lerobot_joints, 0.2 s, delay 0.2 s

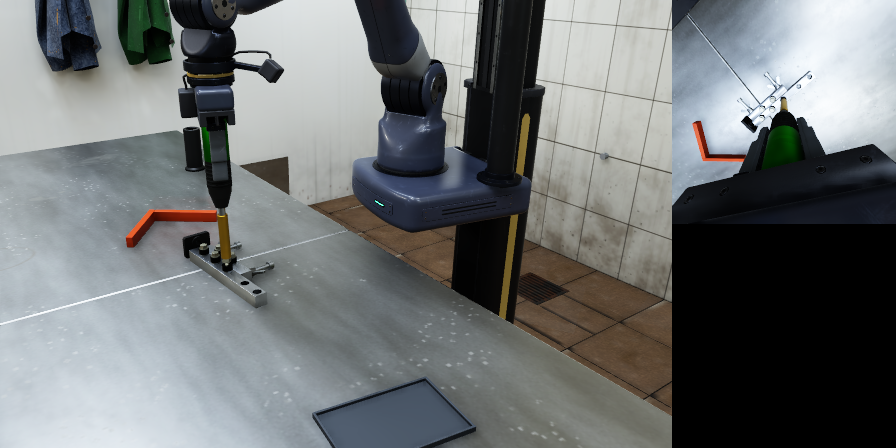R joints -30 42 60 0 78 37, 532 276 949, -1 0 -100, 12 99 0, 36. Torso joints 430. Base. Camera 699 1122 1218, -35 -85 -39, -92 38 0
{"j1.pos": -30.2, "j2.pos": 42.4, "j3.pos": 59.9, "j4.pos": 0.2, "j5.pos": 77.8, "j6.pos": 37.3, "grip.pos": 33, "t1.pos": 430.0, "forward.pos": 0.0, "left.pos": 0.0, "turn_left.pos": 0.0}

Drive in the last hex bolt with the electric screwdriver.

{"j1.pos": -30.2, "j2.pos": 42.4, "j3.pos": 60.0, "j4.pos": 0.2, "j5.pos": 77.6, "j6.pos": 37.4, "grip.pos": 0, "t1.pos": 430.1, "forward.pos": 0.0, "left.pos": -0.2, "turn_left.pos": 0.0}
